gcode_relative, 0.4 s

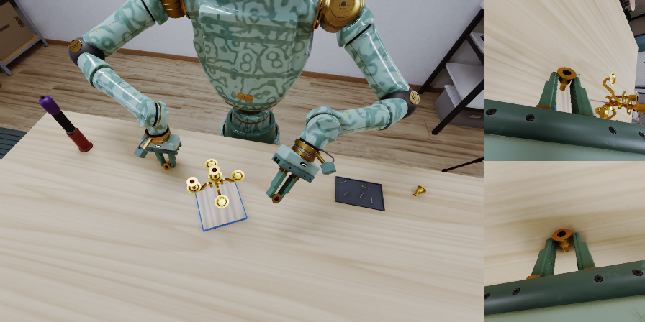R 430 -214 14, 12 1 -99, 4 -100 0, 28. L 535 159 134, 66 -39 -64, 8 -81 58, 20. Base. Camera 827 131 690, -56 -12 -82, -21 98 0

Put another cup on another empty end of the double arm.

T1 G91 G1 X-0.2 Y-0.3 Z0.3 A0.0 B0.0 C0.0 S20.5
T2 G91 G1 X18.8 Y-38.6 Z28.3 A3.9 B-21.7 C-21.1 S17.4
